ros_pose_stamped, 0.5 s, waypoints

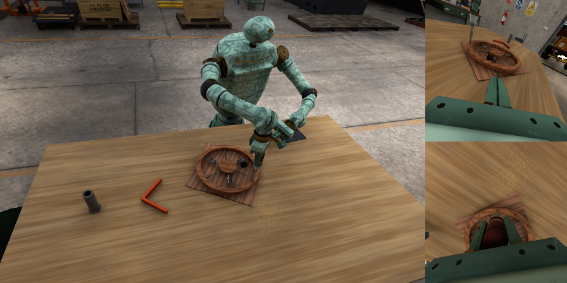R 671 -332 942, 9 5 -99, 50 -87 0, 35. L 500 -92 838, 8 -97 -25, -99 -11 13, 2. Base. Camera 1128 -873 1631, -62 41 -66, 50 86 6
right_pose: {position: {x: 0.6714, y: -0.3323, z: 0.9422}, orientation: {x: -0.965, y: -0.256, z: -0.051, w: 0.014}}
right_gripper: {position: 0.0346}
left_pose: {position: {x: 0.5004, y: -0.0916, z: 0.8379}, orientation: {x: 0.615, y: -0.495, z: 0.422, w: 0.446}}
left_gripper: {position: 0.0017}
base: {forward: 0.0000, left: 0.0000, turn_left: 0.000}

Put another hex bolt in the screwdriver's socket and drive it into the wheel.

right_pose: {position: {x: 0.6720, y: -0.3325, z: 0.9382}, orientation: {x: -0.966, y: -0.256, z: -0.045, w: 0.010}}
right_gripper: {position: 0.0247}
left_pose: {position: {x: 0.5027, y: -0.1122, z: 0.8422}, orientation: {x: 0.538, y: -0.505, z: 0.494, w: 0.461}}
left_gripper: {position: 0.0001}
base: {forward: 0.0000, left: 0.0003, turn_left: 0.000}
